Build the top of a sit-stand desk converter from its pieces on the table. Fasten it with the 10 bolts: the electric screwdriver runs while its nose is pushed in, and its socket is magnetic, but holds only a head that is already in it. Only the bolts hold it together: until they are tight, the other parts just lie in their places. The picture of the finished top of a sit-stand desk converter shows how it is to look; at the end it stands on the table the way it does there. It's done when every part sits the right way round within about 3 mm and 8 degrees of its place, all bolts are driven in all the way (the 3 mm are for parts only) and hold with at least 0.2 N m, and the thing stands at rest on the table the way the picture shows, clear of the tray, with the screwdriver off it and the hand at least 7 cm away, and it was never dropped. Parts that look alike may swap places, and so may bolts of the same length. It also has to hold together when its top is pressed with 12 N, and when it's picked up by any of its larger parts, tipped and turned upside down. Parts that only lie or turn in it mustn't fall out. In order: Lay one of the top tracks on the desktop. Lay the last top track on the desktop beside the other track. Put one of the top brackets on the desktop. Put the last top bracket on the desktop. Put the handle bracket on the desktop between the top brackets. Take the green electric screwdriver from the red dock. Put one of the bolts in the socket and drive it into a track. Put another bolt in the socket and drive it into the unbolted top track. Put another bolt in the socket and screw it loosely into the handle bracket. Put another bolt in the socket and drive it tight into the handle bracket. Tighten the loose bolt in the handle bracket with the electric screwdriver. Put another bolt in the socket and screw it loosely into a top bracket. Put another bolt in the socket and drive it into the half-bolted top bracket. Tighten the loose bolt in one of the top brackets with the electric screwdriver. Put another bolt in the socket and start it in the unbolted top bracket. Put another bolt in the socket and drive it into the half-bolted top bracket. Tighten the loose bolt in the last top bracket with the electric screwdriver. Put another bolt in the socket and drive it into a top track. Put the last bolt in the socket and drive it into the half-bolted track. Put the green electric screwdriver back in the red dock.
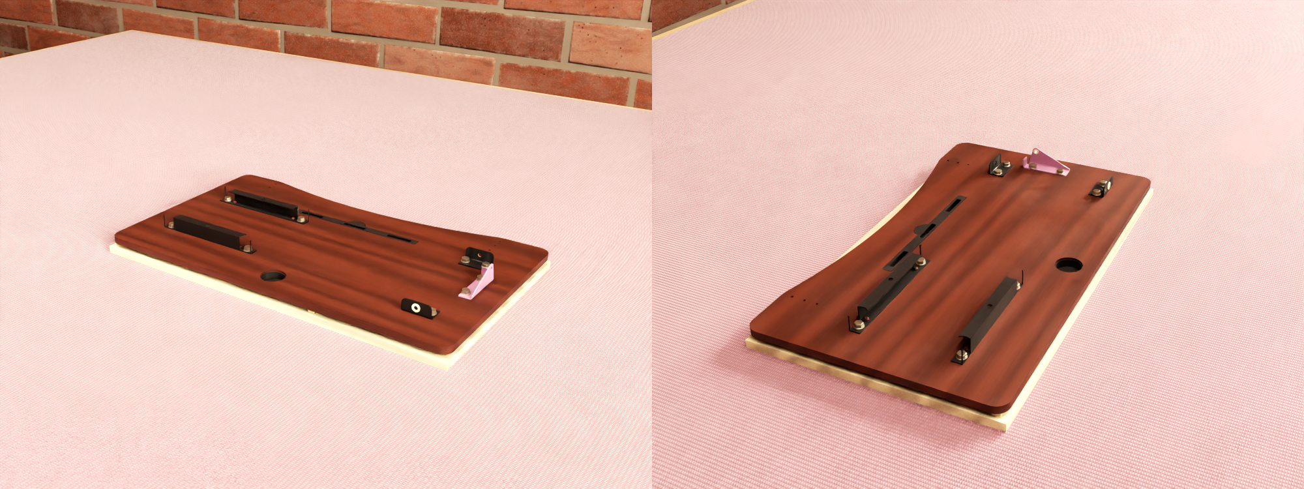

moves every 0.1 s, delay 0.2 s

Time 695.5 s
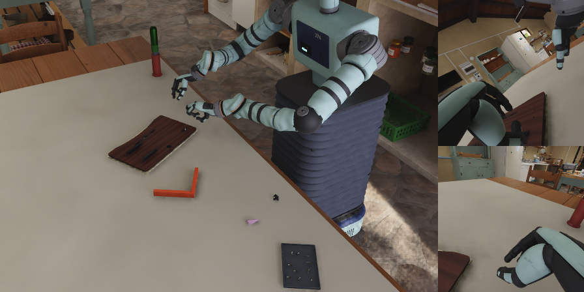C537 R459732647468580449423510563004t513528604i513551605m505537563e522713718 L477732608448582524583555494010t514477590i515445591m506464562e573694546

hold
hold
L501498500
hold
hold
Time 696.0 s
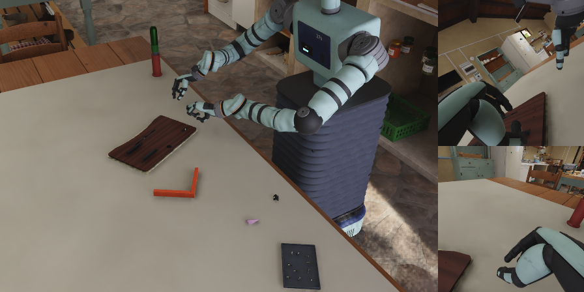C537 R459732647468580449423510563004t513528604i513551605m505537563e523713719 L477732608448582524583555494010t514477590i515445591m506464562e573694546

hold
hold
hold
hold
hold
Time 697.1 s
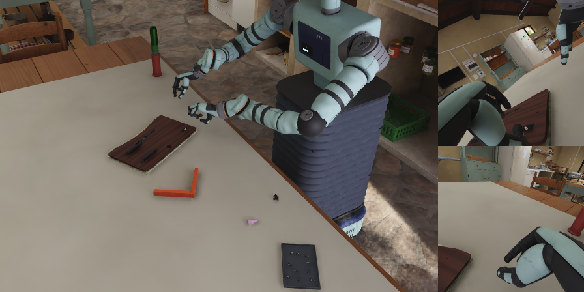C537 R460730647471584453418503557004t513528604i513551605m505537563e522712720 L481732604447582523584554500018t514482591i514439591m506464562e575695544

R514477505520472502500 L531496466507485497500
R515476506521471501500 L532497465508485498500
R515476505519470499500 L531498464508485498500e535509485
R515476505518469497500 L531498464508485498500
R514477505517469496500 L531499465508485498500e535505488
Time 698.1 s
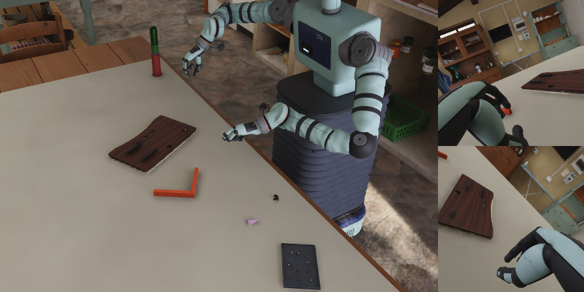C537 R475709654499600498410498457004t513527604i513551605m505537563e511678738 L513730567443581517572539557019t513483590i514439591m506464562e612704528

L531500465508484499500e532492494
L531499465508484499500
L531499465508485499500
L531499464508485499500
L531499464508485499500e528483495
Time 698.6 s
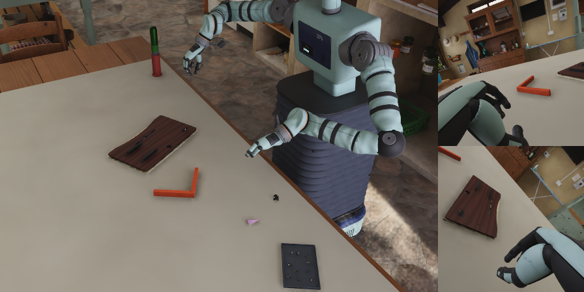C537 R475708654501600501412501452004t513527604i513551605m505537563e510676738 L530730547441580513553527580019t513483590i514439591m506464562e631699524

L531500464508485499500
L530500465509485500500
L530499465509485500500e523477497
L529501467508485499500
L526504470507487500500e520491505
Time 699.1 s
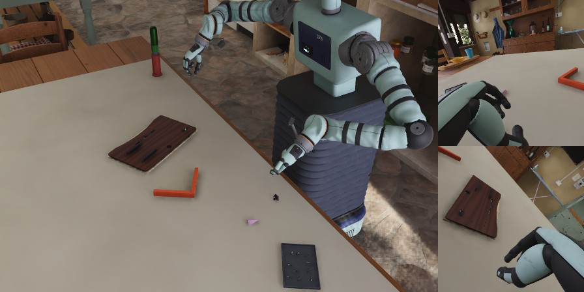C537 R475708654501600501412501452004t513527604i513551605m505537563e510676738 L546730527439578509529511595019t513483590i514439591m506464562e648690522

L522506475505489500500e520504511
L516509483504492500500e514511511
L510511490502496500500
L504510495500498500500
L501506499500499500500
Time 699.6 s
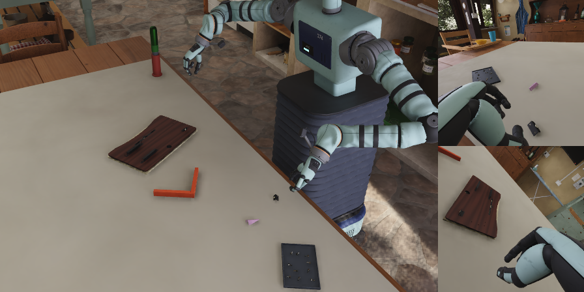C537 R475708654501600501412501452004t513527604i513551605m505537563e510676738 L558734514437578506510500600019t513483590i514439591m506464562e659685525

hold
R501498501 L501499501
hold
hold
hold
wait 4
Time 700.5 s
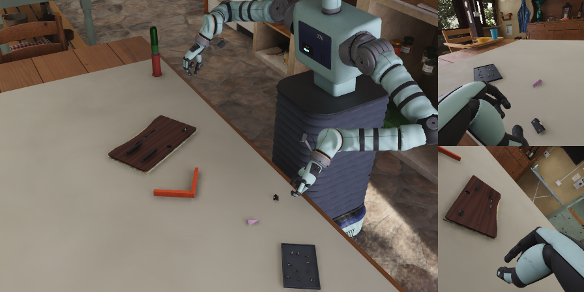C537 R475708654501600501412501452004t513527604i513551605m505537563e510676738 L558737513438578505509500600019t513483590i514439591m506464562e660688526

hold
L498500501
L495502501
L492505502
L488508502
L485510502
L484511503
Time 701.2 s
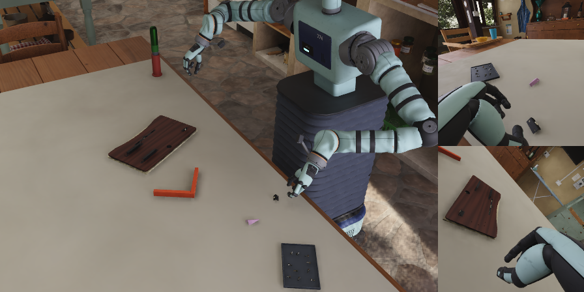C537 R475708654501600501412501452004t513527604i513551605m505537563e510676738 L555739513438578505509500600019t513483590i514439591m506464562e658690526

L487511503
L491510503
L495508501
L498506501
L500504500
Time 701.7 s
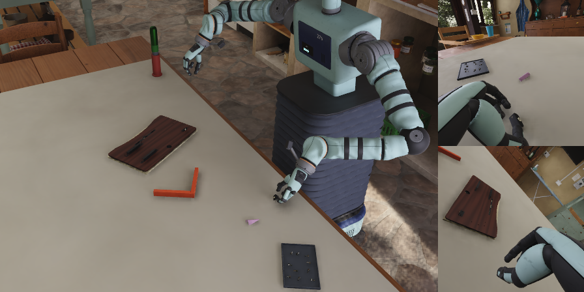C537 R475708654501600501412501452004t513527604i513551605m505537563e510676738 L548746514438578506509500600019t513483590i514439591m506464562e651699528

L501502500
hold
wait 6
L500499501
L500500501
L501499501
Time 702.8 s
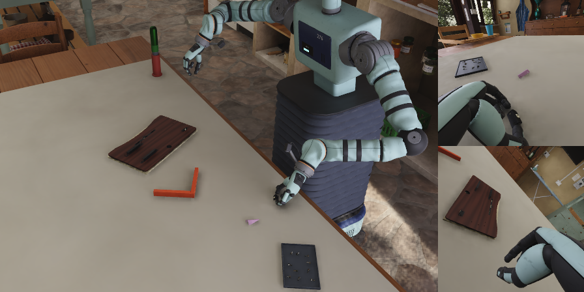C537 R475708654501600501412501452004t513527604i513551605m505537563e510676738 L547748514437578506509500600019t513483590i514439591m506464562e650701529

hold
L501499500
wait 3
Li500499500
Lt501500500
Le503525521
hold
L502500501
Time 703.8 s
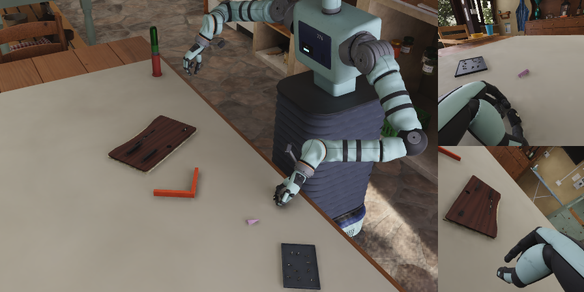C537 R475708654501600501412501452004t513527604i513551605m505537563e510676738 L547748514438578506509500600019t513483590i514438591m506464562e650701529

L501500501
hold
L501500500500500499500t499500500
hold
Li499500501
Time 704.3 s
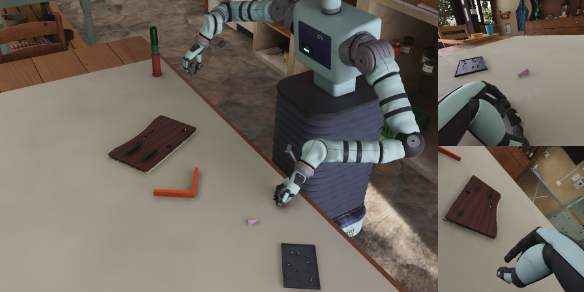C537 R475708654501600501412501452004t513527604i513551605m505537563e510676738 L547749514437578505509500600020t514483590i514438591m506464562e651708535

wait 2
Lt500497500i500503500
L501499501t501491500i501509500
Lt501488500i501512500
Li501510500
Lt499501500i500500499
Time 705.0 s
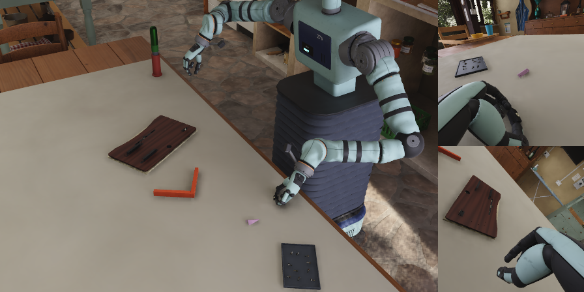C537 R475708654501600501412501452004t513527604i513551605m505537563e510676738 L548749514438578505509500600012t514478591i514444592m506464562e651708535

L500500500t499503498i500501498m500500499
Lt499502498i500502498m500500497
Lt500499499i501504499
Lm500500497
Lt500497500m500500497
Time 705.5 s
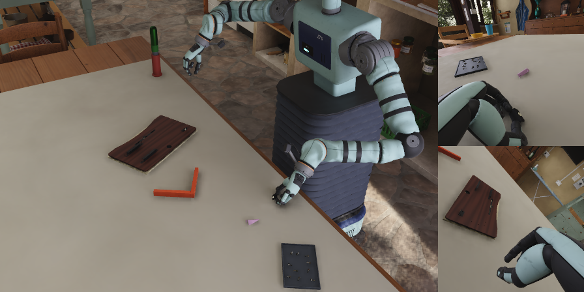C537 R475708654501600501412501452004t513527604i513551605m505537563e510676738 L547749514438578506509500600010t514478590i515447591m506463561e651708535

Lt500497499
Li500504499
L501497500
L501494500
L501490500
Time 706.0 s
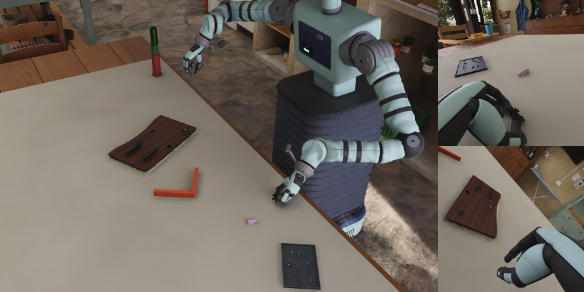C537 R475708654501600501412501452004t513527604i513551605m505537563e510676738 L548748514438578506509500600008t514476591i515447591m506463557e651708535

L500484501
L500479501
L501476501
L501476501m500500499e499491493
L500478500
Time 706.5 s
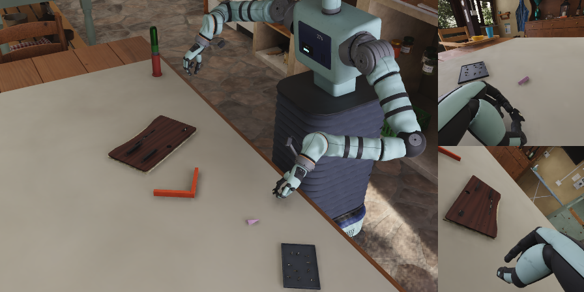C537 R475708654501600501412501452004t513527604i513551605m505537563e510676738 L548741514438578506509500600008t514476591i515447592m506463557e651706533

L500481500
L501486500
L501492500
hold
L500498501
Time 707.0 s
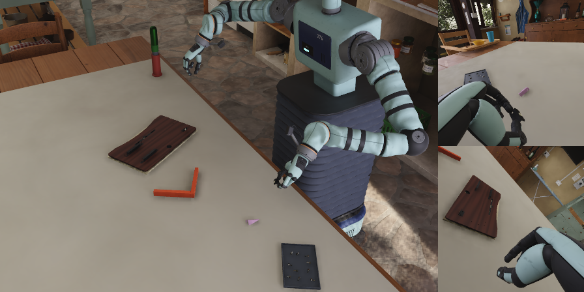C537 R475708654501600501412501452004t513527604i513551605m505537563e510676738 L548732514438578506509500600008t514476591i515447592m506463556e651702530

hold
hold
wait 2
Lt501499499
hold
Lt500499499
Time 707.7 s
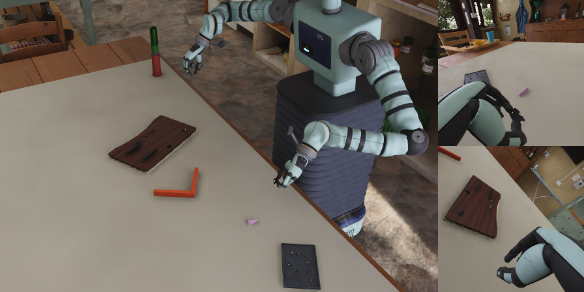C537 R475708654501600501412501452004t513527604i513551605m505537563e510676738 L547732515438578506509500600008t514476591i515447592m506464556e651702530

hold
hold
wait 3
Li501504498
hold
hold
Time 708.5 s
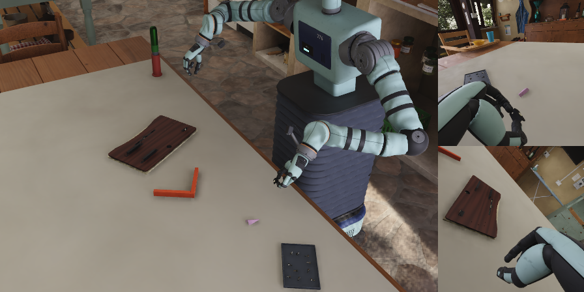C537 R475708654501600501412501452004t513527604i513551605m505537563e510676738 L547732515438578506509500600008t515477591i515448592m506464556e651702530

hold
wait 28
R501499500499499500500 L500498501
R500499498498499498500 L499498503499502501500
R499500494496499496500 L496497506498506501500
R499501490493499494500 L492496510496509501500
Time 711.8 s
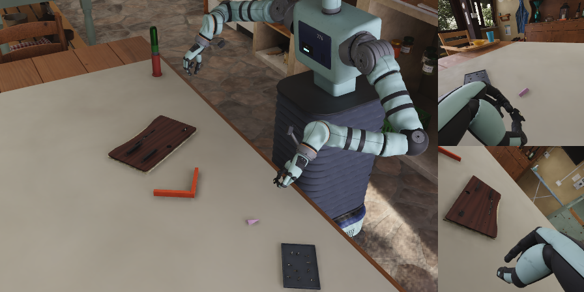C537 R475708654501600500413501451004t513527604i513551605m505537563e511676738 L547732515438578506509500600008t515477591i515448592m506464556e651702530

R499502487491499491500 L489495514495512502500e496495495
R498502484489498489500 L487495518495515503500
R498503482488498488500 L485495519494516503500
R498504482487498488500 L484495519494516503500
R497504481486498489500 L484495519494517503500
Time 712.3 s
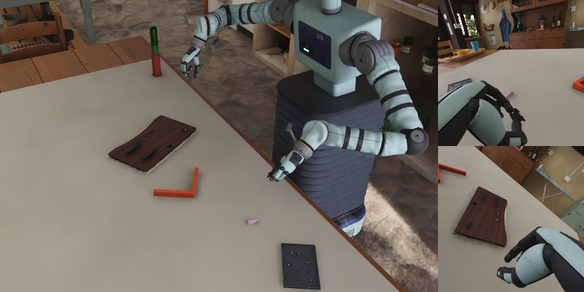C537 R475710647516598487415507449004t513527604i513551605m505537563e510680735 L542730521438577512528508596008t515477591i515448591m506464556e650700528

R497504481487498489500 L485494519494517504500e491493493
R497503482487499488500 L485494519494516505500
R498503482487499488500 L485494519494516505500
R498504481486498489500 L485494520494517505500
R498505481486498489500 L485494519494517506500t500497499i500505498
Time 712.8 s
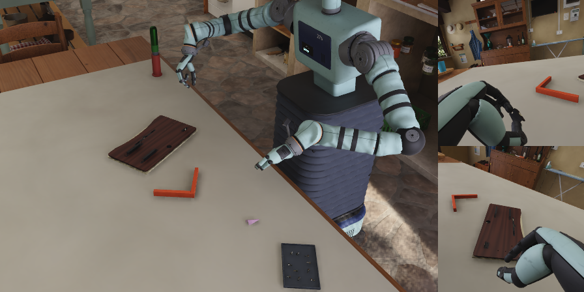C537 R473712636538586465419513443004t513527604i513551605m505537563e509689729 L533728532438575521554522581008t515477591i515448591m506463556e646698526

R498505481487499489500 L484494519494516506500t501496499i501505498
R498505481487499489500e503522478 L484494520494516506500t501495499i501506498m500499499
R498505481486499489500 L484494519494516507500t500494498i501506497
R498505481486499489500 L484494519494516507500i501507497m500499498
R498504481486499489500 L485494519494515507500t500493497m500500498
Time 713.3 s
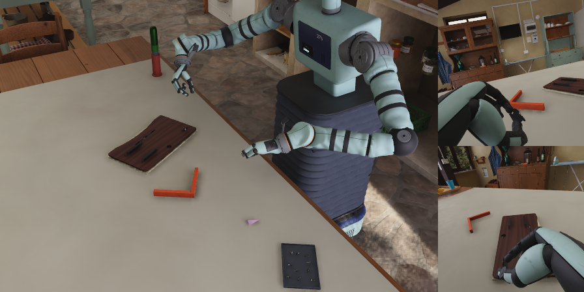C537 R472715624557563448424516437004t513527604i513551605m505537563e510700719 L524726543438572531573537557008t516477591i515449591m506463556e639697524

R499505480486500489500 L485494519494515508500m500500498
R499505480487500489500 L484494519494515508500
R499505480487500489500 L484494520495515508500
R500505480487500490500 L484495519494515509500
R503504480488500491500 L485495519494515509500
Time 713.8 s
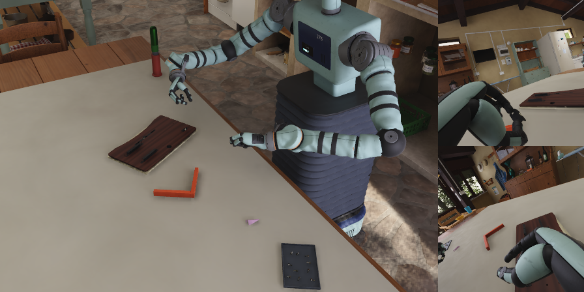C537 R472717613569534436429515431004t513527604i513551605m505537563e513709705 L514723554439568541579554529008t516477592i515450591m506462553e629697522

R507503481491500492500 L485494519494514509500
R512503481494500495500 L485494519494514510500
R515502482496500497500 L485495520494514510500
R516500485 L485495520495513510500
R514499488 L484495519495513510500
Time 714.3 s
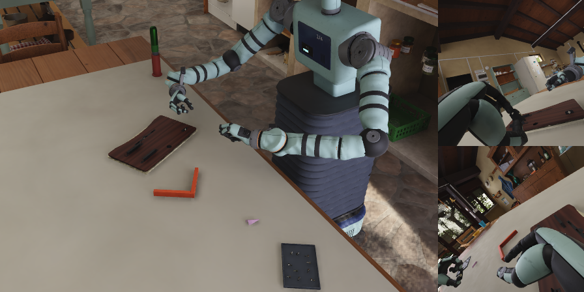C537 R474720601573509432432512428004t513527604i513551605m505537563e516714693 L505721564440562550572569501008t516477592i515450591m506462553e617698523

R510499492 L485495520494513511500e473506513
R506499496 L485495520494512511500
L484496520495510510500
L484499519496509508500
R501498500 L486501517497507506500t499493497
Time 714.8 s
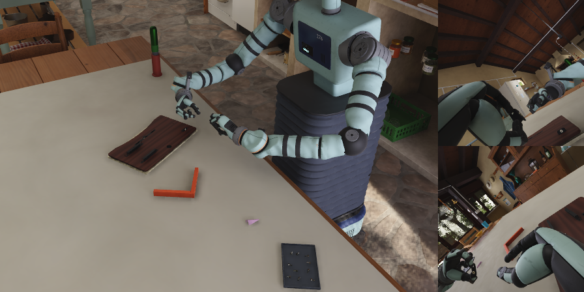C537 R480720595573507432432512428004t513527604i513551605m505537563e519717690 L496719575441556559553581477008t516477592i515450591m506462553e603700529

L489503514498504504500
L493503509
L496502505
L499500502
hold
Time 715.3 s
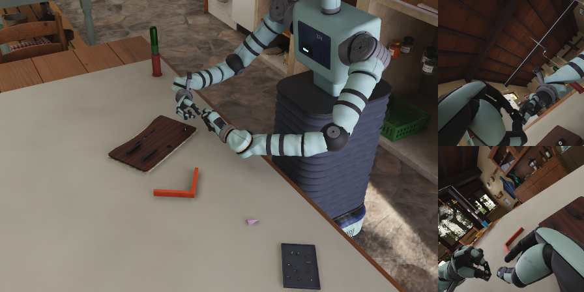C537 R480720595573507432432512428004t513527604i513551605m505537563e519717690 L489720583442553563542585467008t515477592i515450592m506462553e592702536

hold
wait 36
R502498500
R503498498501499500500
R505499496503498500500
R507499494504497500500
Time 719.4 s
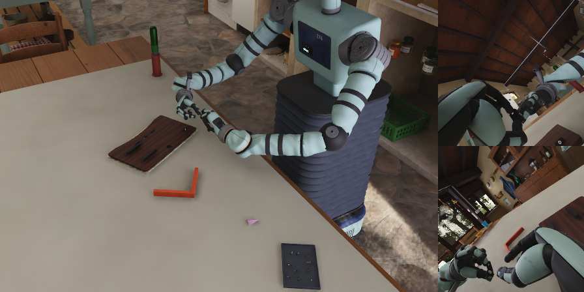C537 R480720595573507432432512428004t513527604i513551605m505537563e519717690 L488721584442553562542585467008t515477592i515450592m506462553e591702536

R509498492504497499500
R510499491504497499500
R509499492503498500500
R508499493502499500500
R507498495
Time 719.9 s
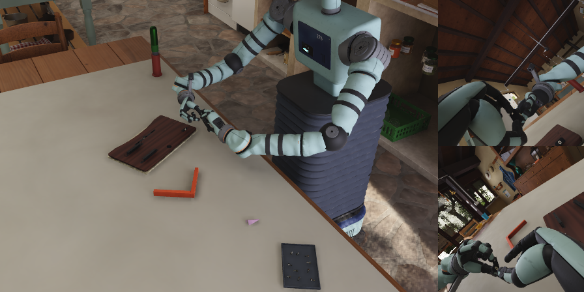C537 R484721590577511437436518425004t513527604i513551605m505537563e518715689 L488721584442553562542585467008t515477592i515450592m506462553e591702536

R506498497
R505499498 Lt499493496
R504499498
hold
hold
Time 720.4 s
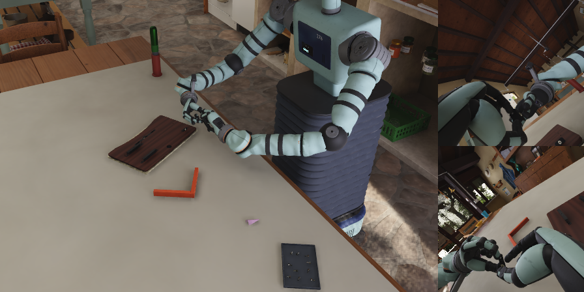C537 R487721588577512437436519425004t513527604i513551605m505537563e518715688 L488721584442553562542585467008t515476591i515450592m506462553e591702536

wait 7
Rt500502500i500498500
Rt500504500i500496500
Rt500504500
Rt500504500i501496500
Rt500504500i501496500
Rt500504500i501496500
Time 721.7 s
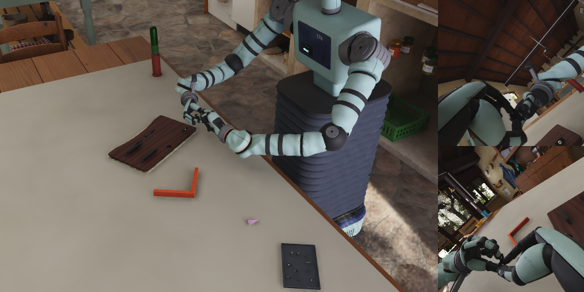C537 R488721588577512437436519425000t513530604i513548605m505537563e518715688 L488721584442553562542585467008t515476591i515449592m506462553e591702536

Rt500504500i500496500 Lt500493497
Rt500503499i500496499
Rt501511495i502487494m500500498
Rt502519490i504480489m500500497
Rt503521489i505478488
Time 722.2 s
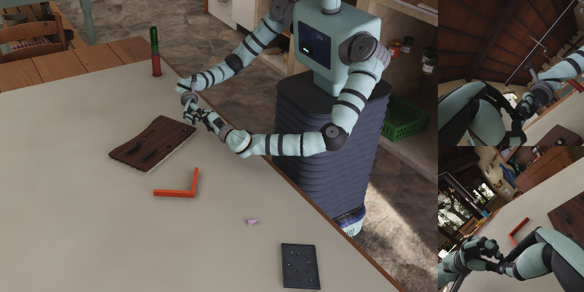C537 R487721588577512437436519425000t513534605i514545606m505537563e518715688 L488721584442553562542585467007t515476591i515450592m506462553e591702536

Rt503521490m500500497
hold
Rm500500497 Lt500494497i501506497
Lt500498499i501503499
Rm500500497 Lt500501500i500499500
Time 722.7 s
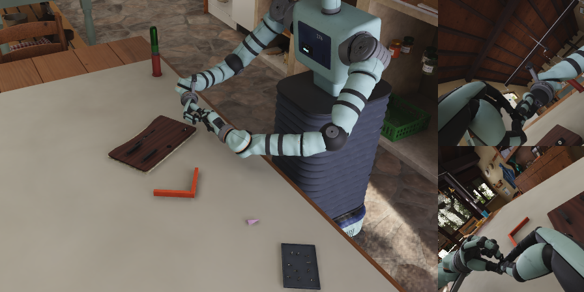C537 R488721588577512437436519425000t513536603i514544605m506537558e518715688 L488721584442553562542585467007t515476591i515449592m506462553e591702536

hold
Rm500500498 Lt500502500i500498500
Rm500500498 Lt500503501i500497500
Lt499506501i499494500
Rm500501498 Lt498509500i498488500m500501504
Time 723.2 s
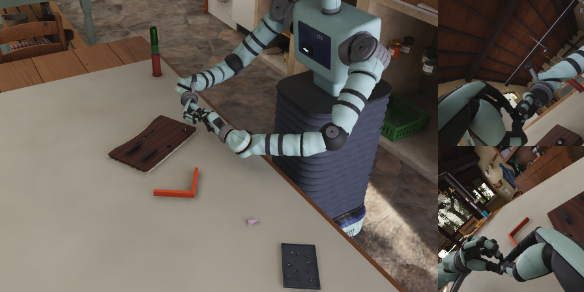C537 R487721588577512437436519425000t513536603i514544605m506537555e518715688 L488721584442553562542585467009t515477591i515448592m506462553e591702536

Lt498508500m500501506
Lt499504499m500501506
Lm500500505
hold
Lm500500502
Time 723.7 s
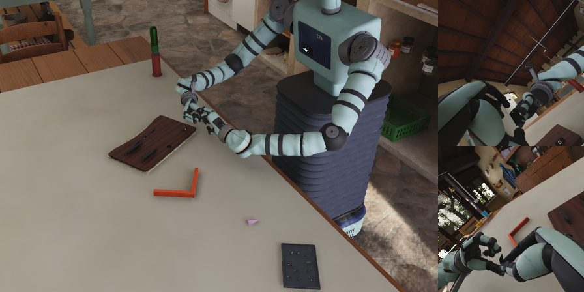C537 R488721588577512437436519425000t513536603i514544605m506538553e518715688 L488721584442553562542585467024t513487591i513436592m506464559e591702536

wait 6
L502497499
L504496497
L507493494
L509491491
L511489490
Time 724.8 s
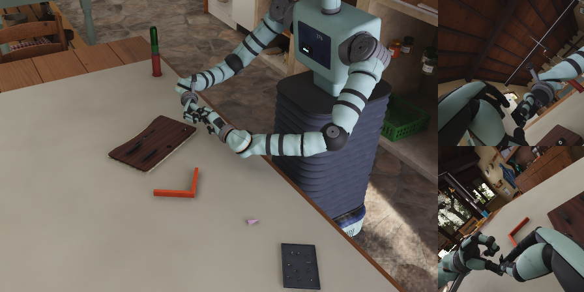C537 R487721588577512437436519425000t513536603i514544605m506538553e518715688 L489720583442553562542585467024t513486591i513436592m506464562e592702535

L513487488
L512487488
L510489490
L508492493
L506494496
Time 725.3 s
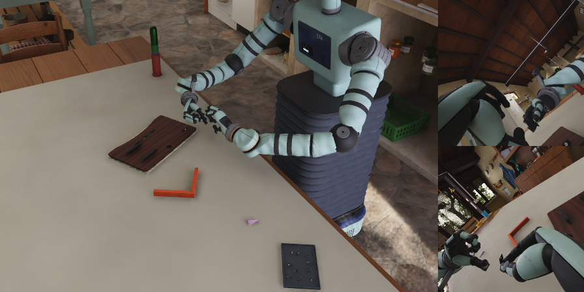C537 R488721588577512437436519425000t513536603i514544605m506538553e518715688 L495715577442553562542585467024t513486591i513436592m506464562e598698529

L503496498
hold
hold
hold
hold
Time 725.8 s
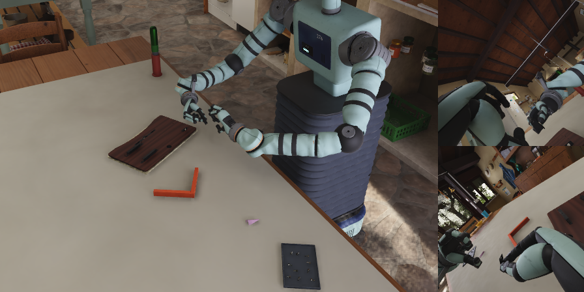C537 R488721588577512437436519425000t513536603i514544605m506538553e518715688 L497713574442553562542585467024t513486591i513436592m506464562e600697527

Rt502515493i503483492
Rt502512495i503487494
Rt501509496i502489495
Rt501507497i502491496
Rt501506498i501492497
Rt501506499i501494498
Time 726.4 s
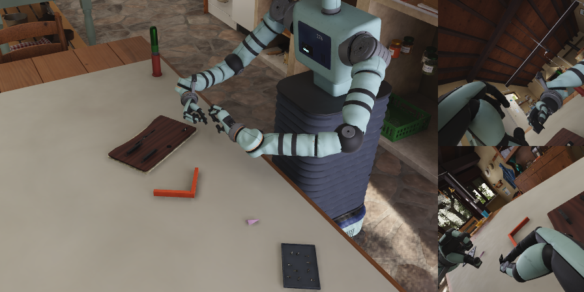C537 R488721588577512437436519425000t513535603i514544605m506538553e518715688 L497713574442553562542585467024t513486591i513436592m506464562e600697527

Rt501505499
Ri501494498m500500501
Ri501494498
hold
Rt501504498i501495498
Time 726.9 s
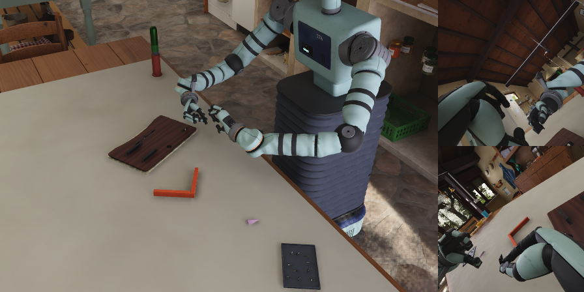C537 R488721588577512437436519425000t513535604i514544605m506538553e518715688 L497713574442553562542585467024t513486591i513436592m506464562e600697527

Rm500499501
hold
Rt501504499
Rm500500501
hold
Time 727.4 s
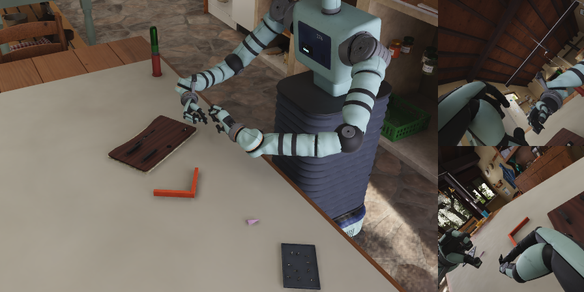C537 R488721588577512437436519425000t513534604i514544605m506537554e518715688 L497713574442553562542585467024t513486591i513436592m506464562e600697527

Ri500496499
hold
hold
Ri501495498
hold
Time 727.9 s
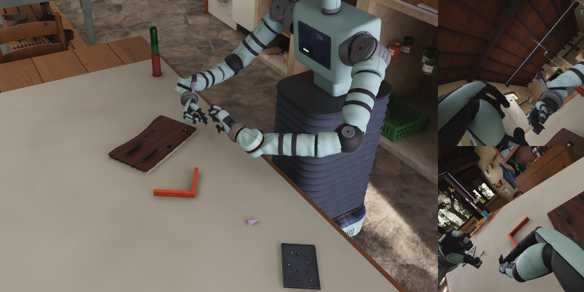C537 R488721588577512437436519425000t513534604i514544605m506537555e518715688 L497713574442553562542585467024t513486591i513436592m506464562e600697527

hold
hold
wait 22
Rt501505499 L501497500500499500500
L499492497502496500500
L495485492504492499500
